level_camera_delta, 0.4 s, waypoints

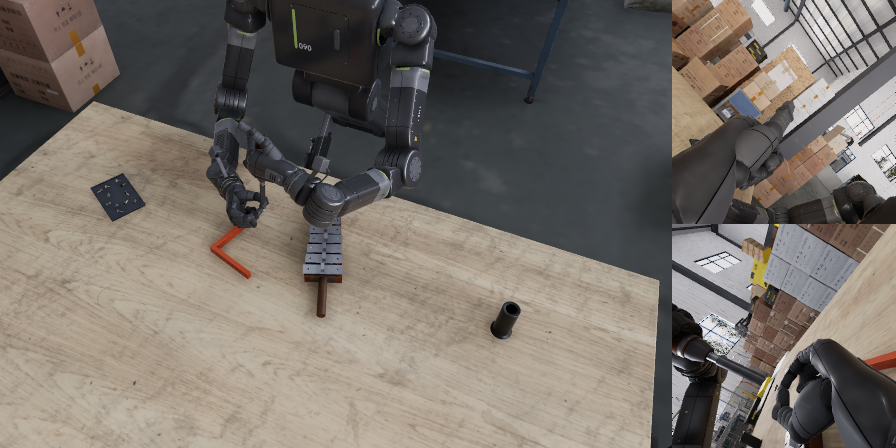R -158 949 821, 90 -22 -38, -40 -2 -92, 0, tips 18 38 106, 19 52 108, 7 45 65, -10 42 57, -21 41 52. L -154 749 878, -19 -13 97, 96 17 21, 0, tips 65 -95 79, 22 -39 73, 5 -35 68, -11 -34 67, -30 -50 75. Base. Camera 1083, 1 77 64, 100 -1 0

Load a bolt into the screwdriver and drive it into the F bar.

R500500500t500503497i501496498m500500500r500500500l501500500 L514508493503500508500t498499500i500499497m500498496r500498498l500499500 B500500500
